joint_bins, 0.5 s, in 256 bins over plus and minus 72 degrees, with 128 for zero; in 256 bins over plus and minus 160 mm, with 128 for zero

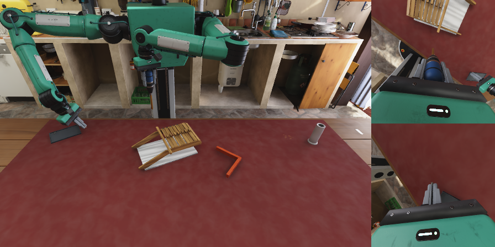R joints 34 100 -84 117 -75 44 -49, 251 -480 61, -12 38 -92, 74 -58 -34, 2. L joints 86 0 -85 118 -90 96 135, 315 -110 299, 0 0 -100, 29 -96 0, 36. Torso joints 690. Base. Camera 1194 -165 700, -77 21 -60, 25 97 1

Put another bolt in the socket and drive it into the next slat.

131 109 131 124 167 142 72 0 129 123 128 126 129 128 131 61 128 128 128 128
